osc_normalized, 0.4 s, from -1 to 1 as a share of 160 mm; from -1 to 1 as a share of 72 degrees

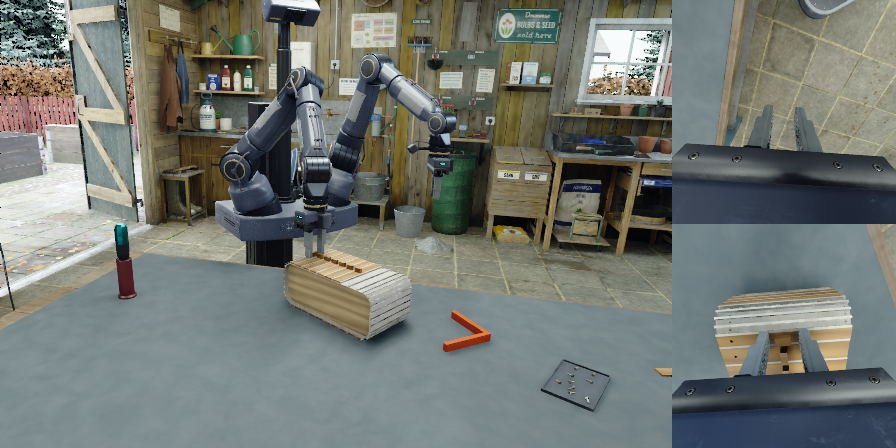R 467 -148 137, 1 0 -100, -24 97 0, 34. L 452 300 253, 0 0 -100, -85 53 0, 24. Base. Camera 1524 -759 567, -81 52 -28, 53 85 3

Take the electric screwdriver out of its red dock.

[-0.001, 0.005, 0.044, 0.000, 0.000, 0.000, 0.39, 0.000, 0.000, 0.000, 0.000, 0.000, 0.000, 0.57, 0.000, 0.000, 0.000]
